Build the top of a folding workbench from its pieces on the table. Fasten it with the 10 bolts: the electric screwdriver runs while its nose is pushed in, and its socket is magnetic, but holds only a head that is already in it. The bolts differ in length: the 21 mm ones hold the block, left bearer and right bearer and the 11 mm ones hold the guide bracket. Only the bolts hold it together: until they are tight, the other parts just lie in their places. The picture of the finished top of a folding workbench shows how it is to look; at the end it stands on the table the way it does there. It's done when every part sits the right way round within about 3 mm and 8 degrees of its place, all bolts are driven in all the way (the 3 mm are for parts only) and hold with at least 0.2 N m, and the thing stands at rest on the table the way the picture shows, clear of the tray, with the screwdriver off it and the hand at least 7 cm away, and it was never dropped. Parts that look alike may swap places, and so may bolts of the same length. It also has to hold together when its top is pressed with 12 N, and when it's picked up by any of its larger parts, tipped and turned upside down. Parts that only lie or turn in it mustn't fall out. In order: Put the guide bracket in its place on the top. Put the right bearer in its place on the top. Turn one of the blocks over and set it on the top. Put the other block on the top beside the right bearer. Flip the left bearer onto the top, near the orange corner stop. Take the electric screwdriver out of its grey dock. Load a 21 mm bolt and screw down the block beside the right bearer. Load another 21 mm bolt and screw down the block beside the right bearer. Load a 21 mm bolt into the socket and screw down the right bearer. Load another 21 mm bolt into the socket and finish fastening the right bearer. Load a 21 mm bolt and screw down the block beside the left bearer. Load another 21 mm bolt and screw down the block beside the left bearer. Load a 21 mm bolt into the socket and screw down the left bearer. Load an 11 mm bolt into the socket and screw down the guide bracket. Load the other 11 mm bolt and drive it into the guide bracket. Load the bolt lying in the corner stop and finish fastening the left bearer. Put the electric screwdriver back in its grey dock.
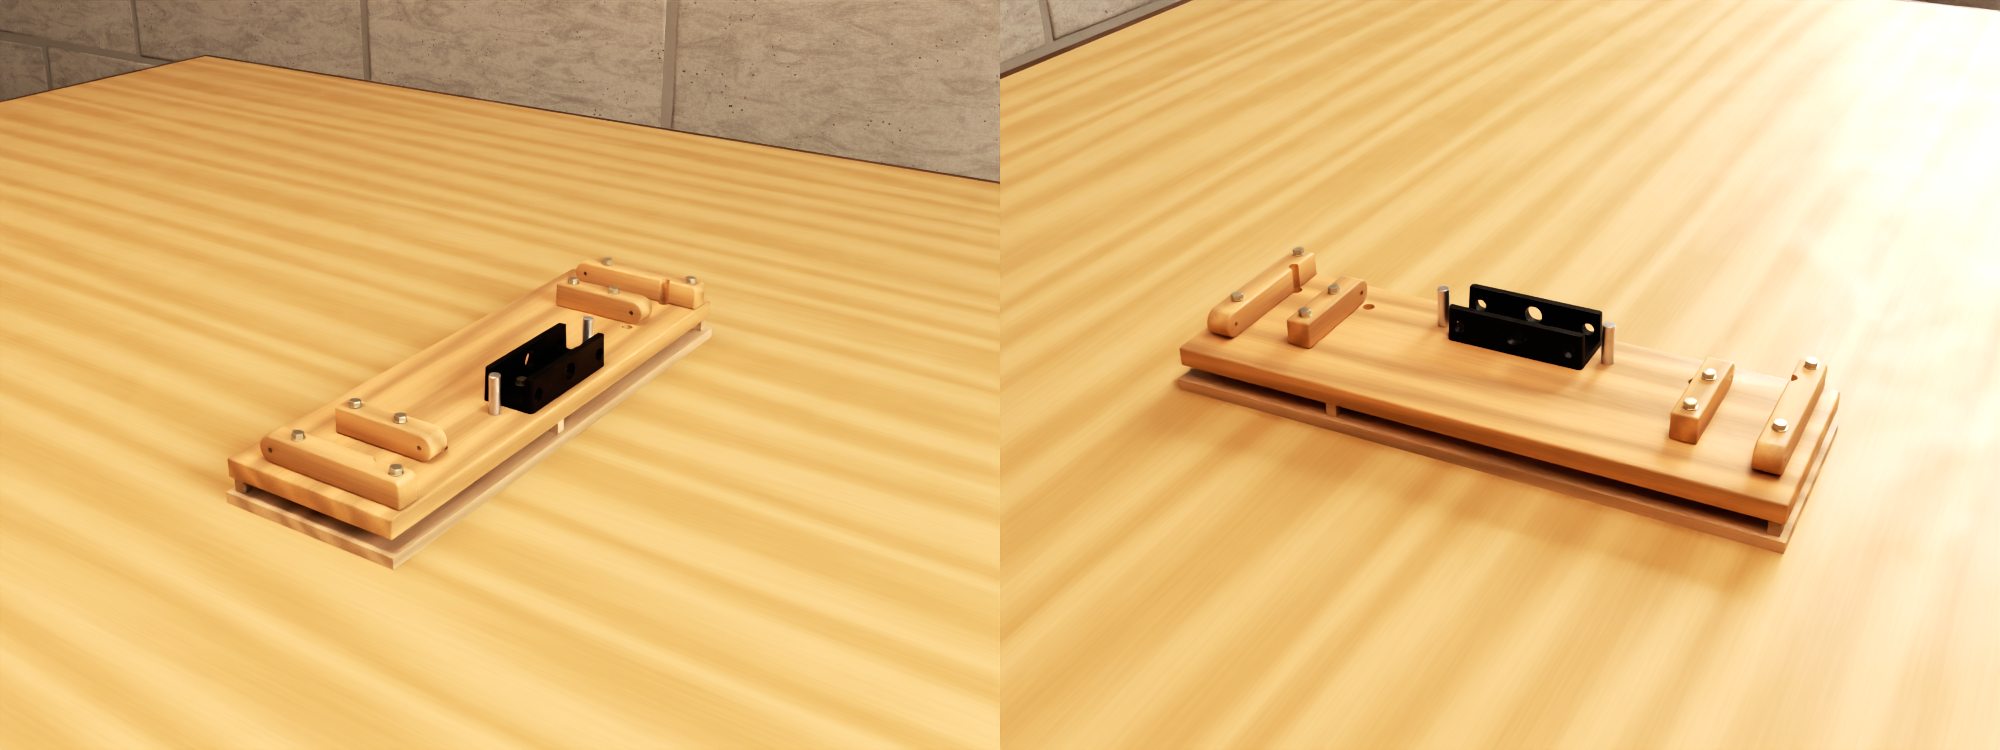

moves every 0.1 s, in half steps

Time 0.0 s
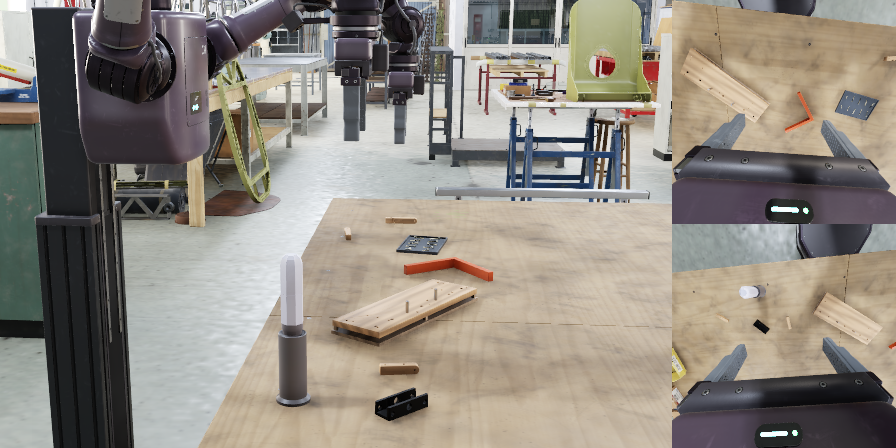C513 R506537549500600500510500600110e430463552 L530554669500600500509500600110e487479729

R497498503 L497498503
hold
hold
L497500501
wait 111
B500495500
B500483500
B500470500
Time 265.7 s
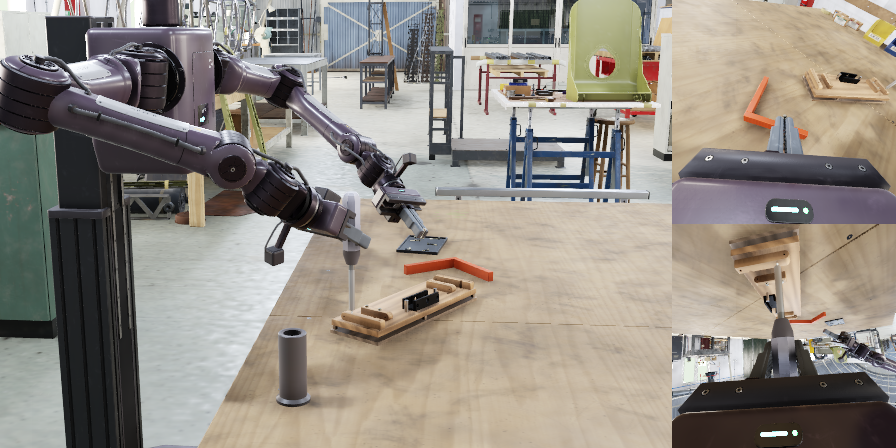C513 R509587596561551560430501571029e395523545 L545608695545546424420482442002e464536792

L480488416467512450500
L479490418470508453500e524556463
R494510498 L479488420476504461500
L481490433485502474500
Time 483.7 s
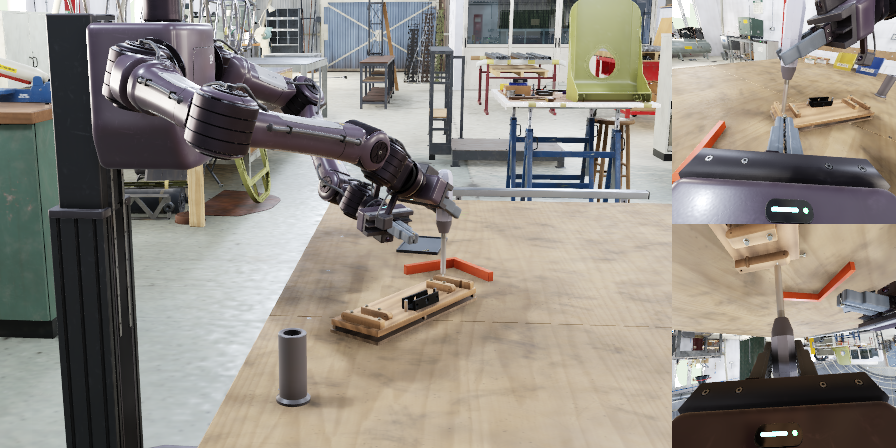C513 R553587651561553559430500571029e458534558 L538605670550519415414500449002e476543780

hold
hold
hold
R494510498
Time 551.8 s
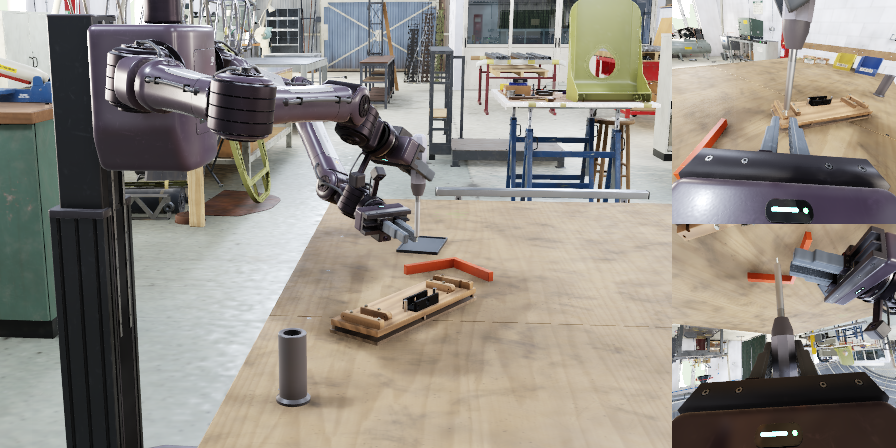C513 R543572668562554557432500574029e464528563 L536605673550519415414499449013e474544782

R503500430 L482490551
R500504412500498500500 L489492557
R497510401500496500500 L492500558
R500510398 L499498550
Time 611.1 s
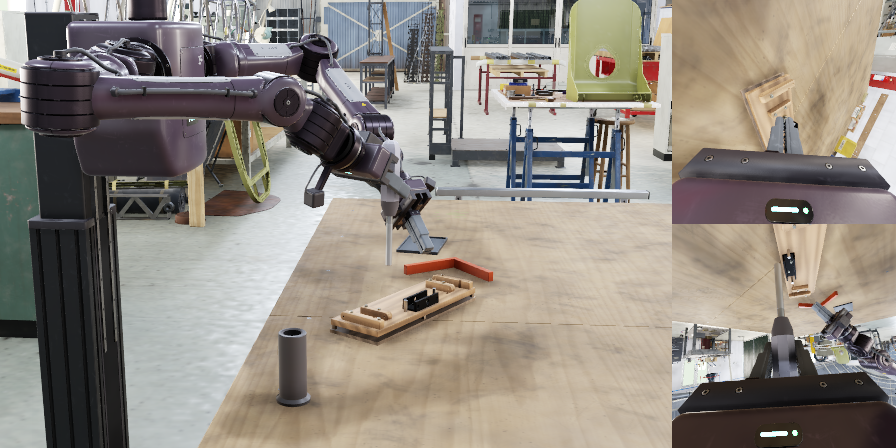C513 R524565592560554559430500571029e413521520 L542605648538568437532427440002e486518748

L489490482501546442500e488528517
Re506500500 L489492482502542440500
L488496484505538437500e490544512
R502494513e516494501 L490496484505534435500
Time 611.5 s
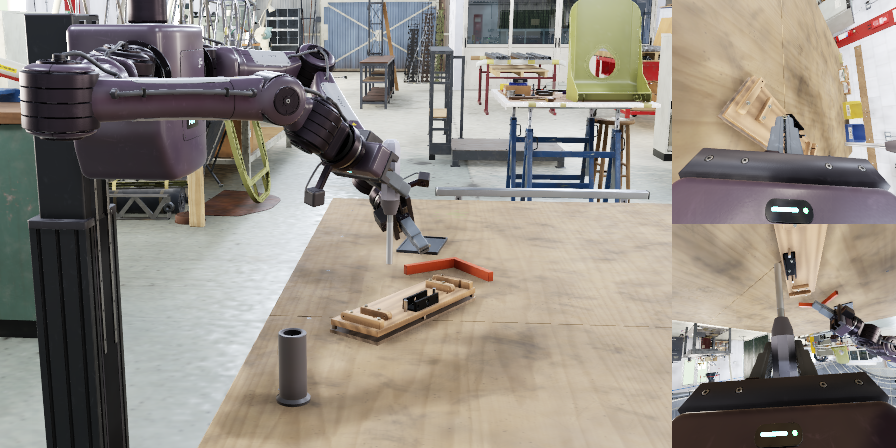C513 R524566592560554559430500571029e413522520 L540604643544551426477427436002e483524751

R505500531500502500500 L488502484505532435500e494548500
R516492549500506500500 L491496481507530431500e492554498
R522496565499512502500 L488506484509524430500
R527488582498518499500 L489500482509520430500
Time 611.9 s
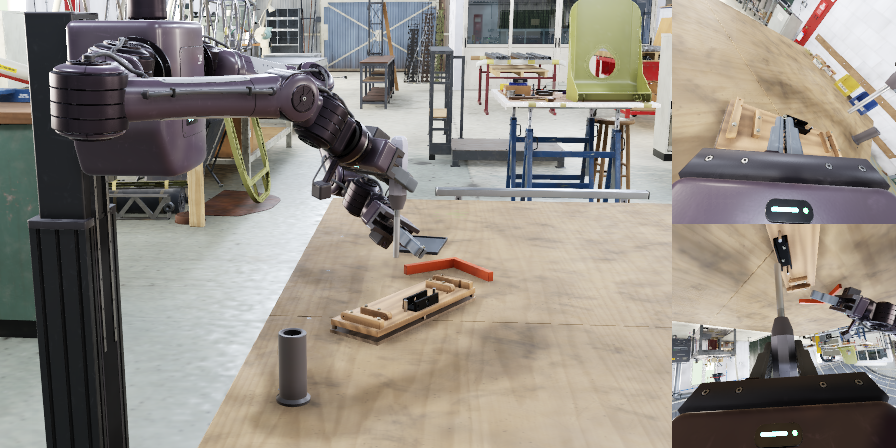C513 R528565601562555556434499575029e422522521 L539604639548533419435450442002e482534751

R528488592500520500500 L489500482509518431500e500550481
R525488596500522500500 L489500480509514438500
R524488593501522498500 L488502479508508446500
R521494582501520498500 L486502479505506462500
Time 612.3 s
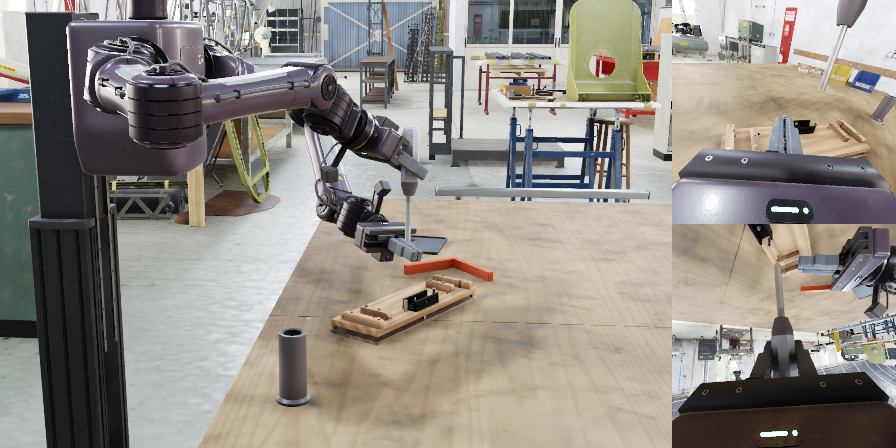C513 R536563624572554544448500585029e444526527 L536605634550513415414493449002e483543746

R519500569501516498500 L488502479503502478500
R514510550500510500500 L492500485501500490500
R507516531 L495500494
R501516517
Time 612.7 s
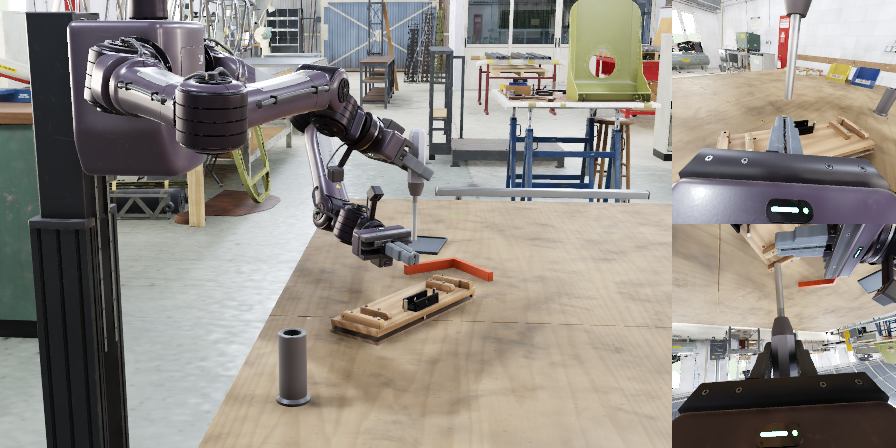C513 R539566634574555539454500589029e457529536 L535605632551510414414500449002e484546743

R498514506
R497508501
hold
R496498499
hold
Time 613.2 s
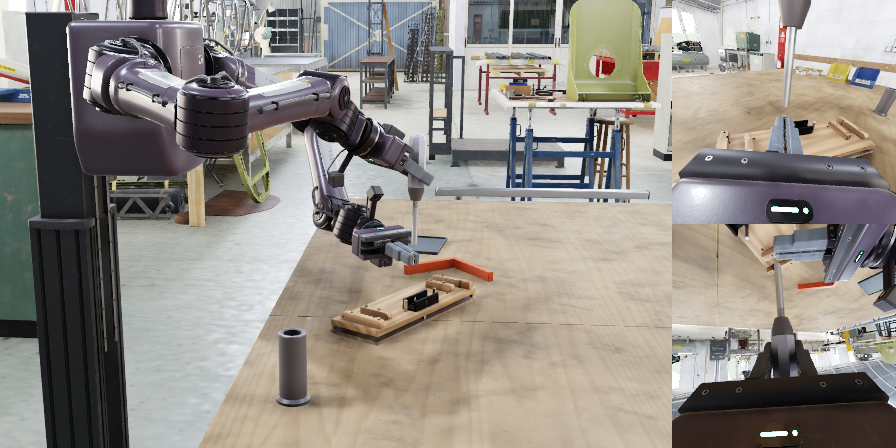C513 R539568634574555539454500589029e457530536 L535605632551510414414500449002e484546743

hold
hold
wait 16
R497504501
R497512501
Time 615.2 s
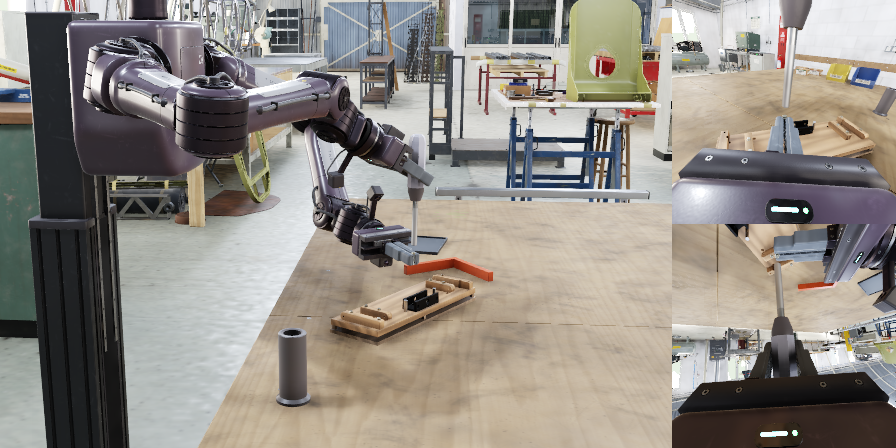C513 R539569634574555539454500589029e457530536 L535605632551510414414500449002e484546743

R496512499
R496506499
R497504501
R497502501
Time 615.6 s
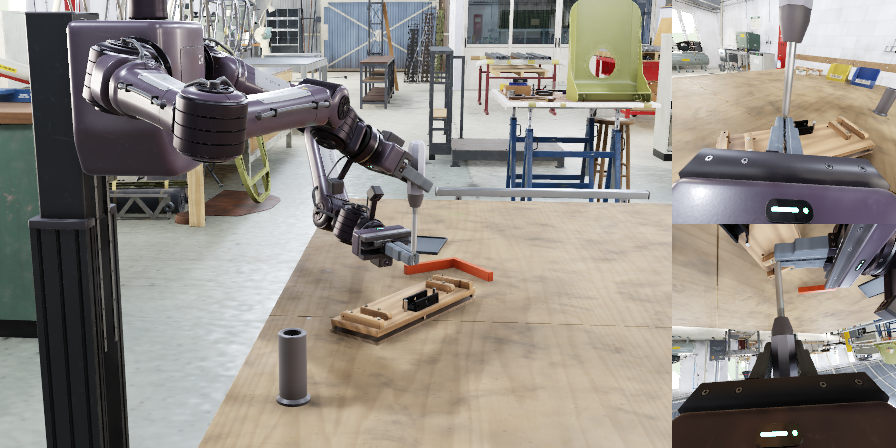C513 R539571634574555539454500589029e457531536 L535605632551510414414500449002e484546743

R497502501
R496500499
R496500499
hold
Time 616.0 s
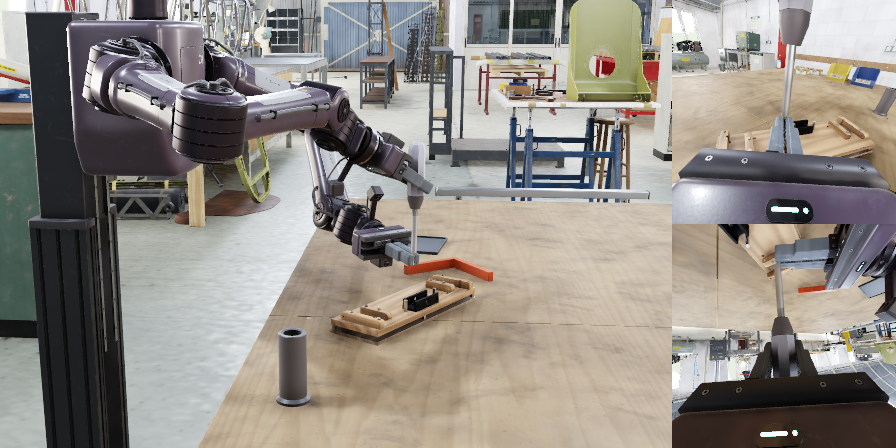C513 R539572634574554539454499589029e457532536 L535605632551510414414500449002e484546743

R496502501
hold
R496502501
hold
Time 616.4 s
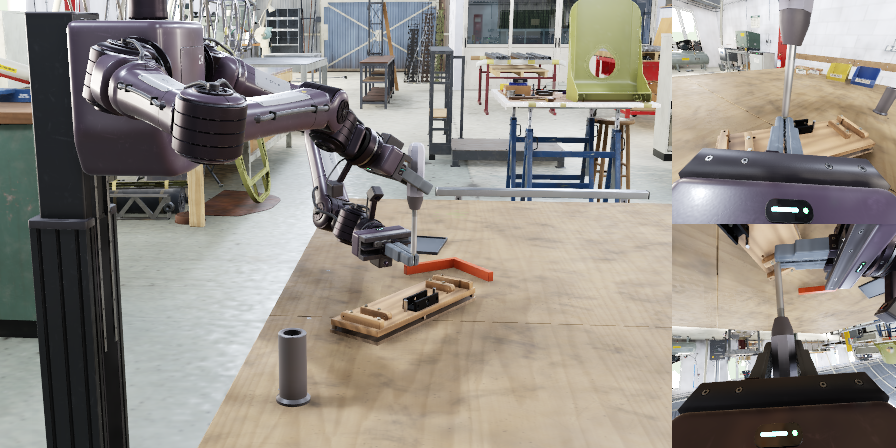C513 R539572634574554539454500589029e457532536 L535605632551510414414500449002e484546743

L498494499499500497500
hold
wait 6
R498502499500500500500
hold
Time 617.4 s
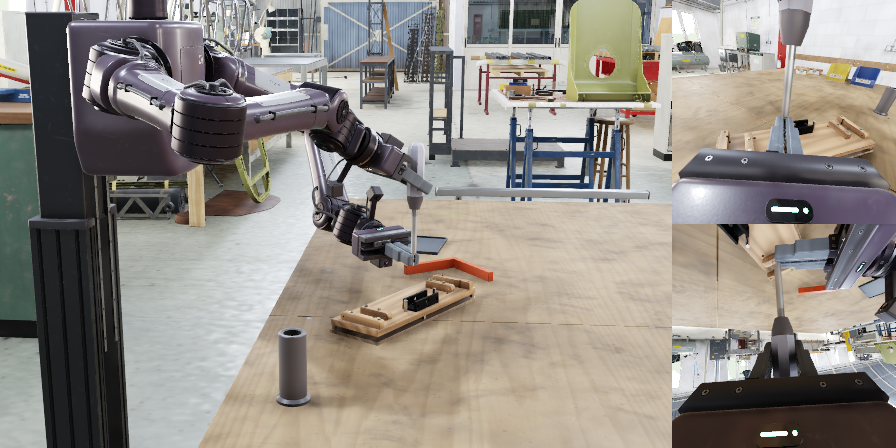C513 R539572634574554539454500589029e456532536 L535605632551510414414500449002e484546743

hold
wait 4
R497502501500502500500 L497496501498498499500
R499502497500516500500 L500496500498486499500
R499500496497530501500 L500494500501472498500
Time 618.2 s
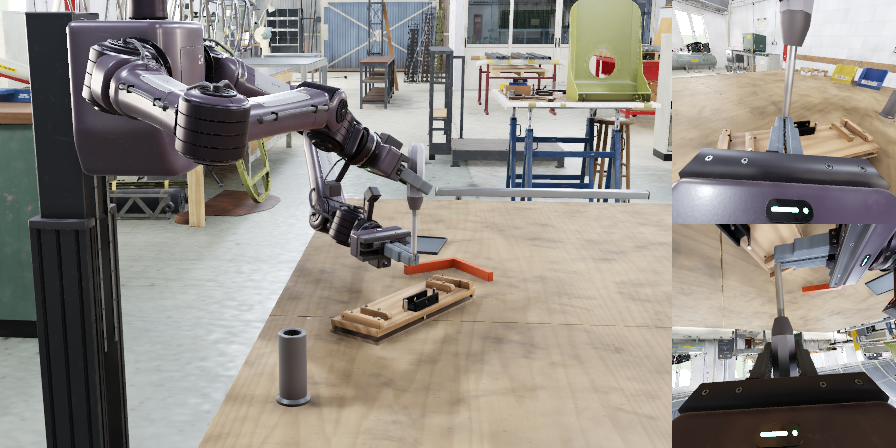C513 R539572633577554533461500592029e457532537 L535605631557510418418500443002e483547742

R499500497499534502500e543504538 L499494502501464498500
R499500497500532500500 L499494504498466499500
L497496501
R499502502500498500500 L496496499500504500500
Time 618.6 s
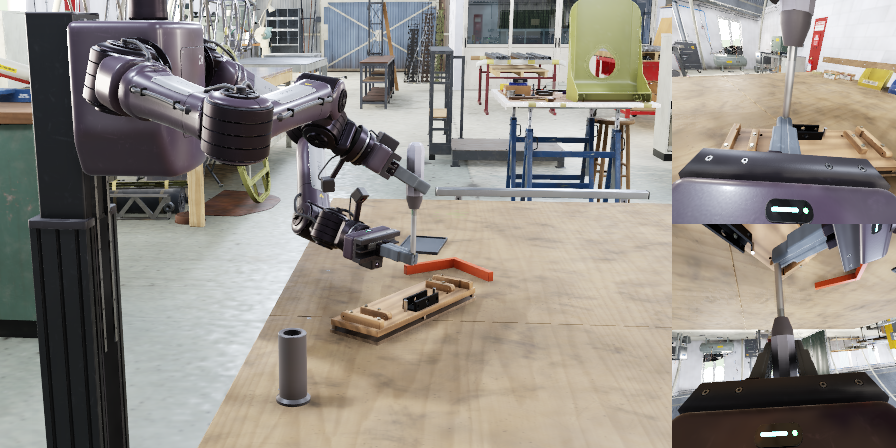C513 R539572633582554519477500597029e465533543 L535605632571510430430500429000e482553740

R499502502500480500500 L496496499501522498500
R496502505500468500500 L498494499499532497500
R494500505500464500500 L498496499498536499500
R492500504499464502500 L496496499498536499500
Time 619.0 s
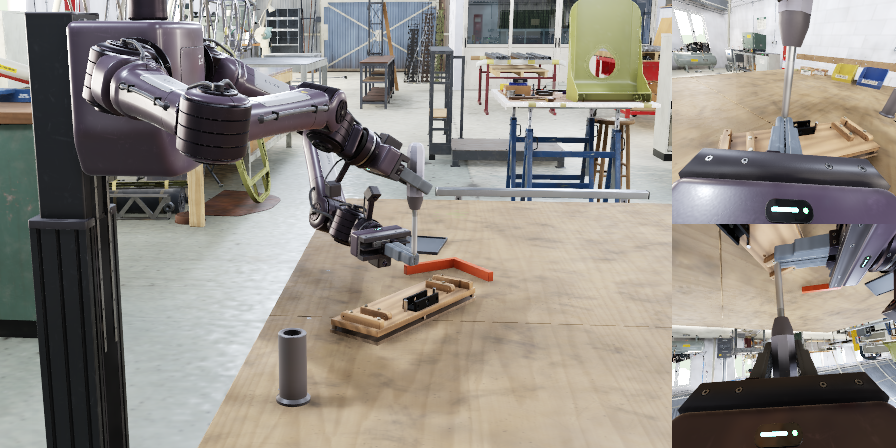C513 R539572634575554538455500589029e458532537 L535605632551510415414500448001e483547743

R494500505499464502500e477488480 L496494499498536499500e503488503
R494500505499464502500 L497496501500536500500
R494500505499468502500 L497496501500532500500
R495500503499474502500 L497496501498524499500
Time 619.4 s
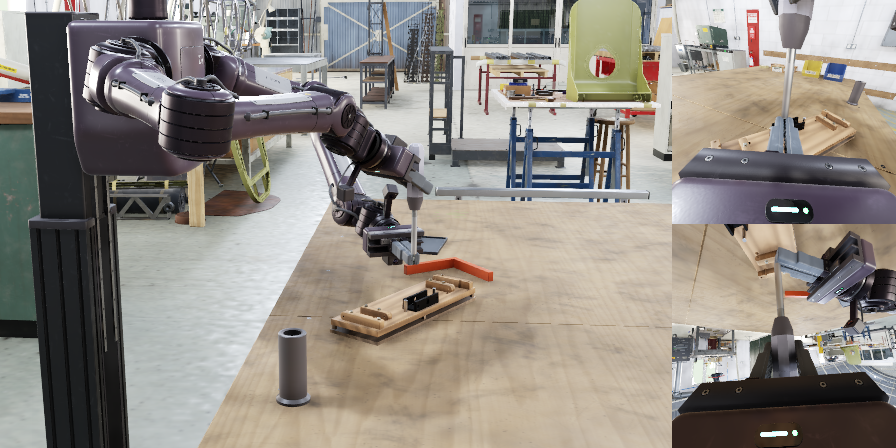C513 R538572635563554556434500575029e453530533 L535605632528510404404500472002e484544743

R497498501500490500500 L497498501498508499500
R498498499499508502500 L498498499500492500500
R498498499498522499500 L498496499501478498500
R501498498500532500500 L499496502501468498500
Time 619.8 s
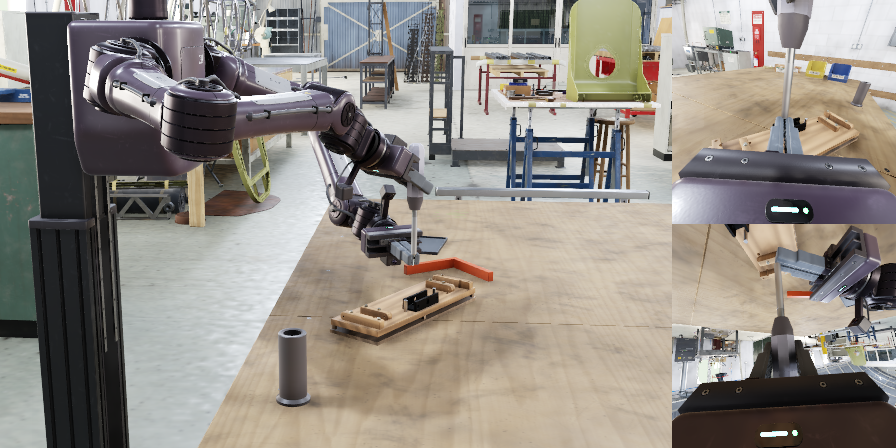C513 R538572635567555550440501580029e453530533 L535605631536510407407500463002e484545743

R501498498502532501500 L499498504498468499500
R499498497501526498500e519500514 L499498502498474499500
R499498497501514498500 L500498500500486500500
hold
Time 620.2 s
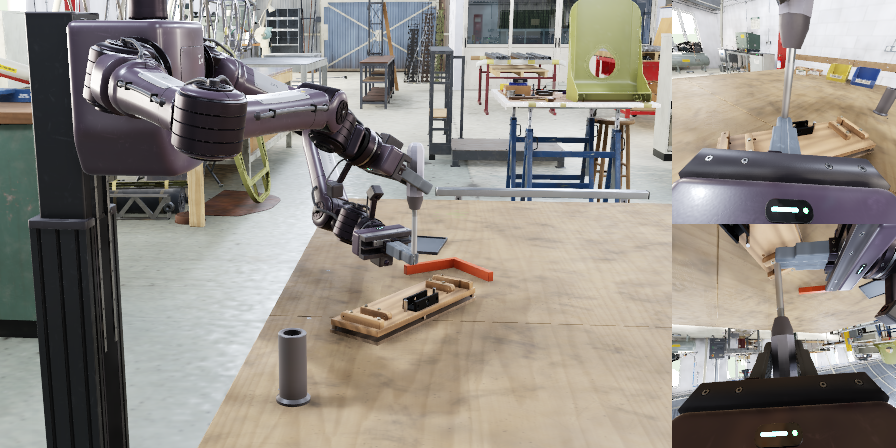C513 R539572634575554539454500589029e457531536 L535605632551510414414500449000e482548744

hold
hold
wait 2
L497498501
hold
